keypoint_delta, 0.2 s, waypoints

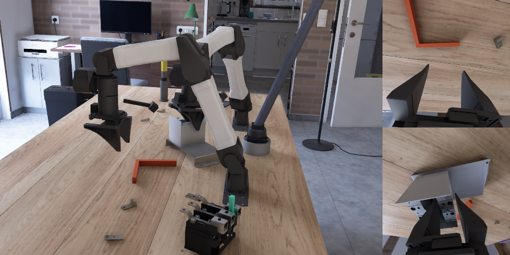R 26 447 1299, -13 99 -7, 52 1 -85, 39. L -187 433 1079, -1 100 -3, -18 -3 -98, 75. Camera 1302, 1 33 94, 100 -3 0

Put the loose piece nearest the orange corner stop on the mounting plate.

R500488500497501504502501496 L501502490494499499507501496
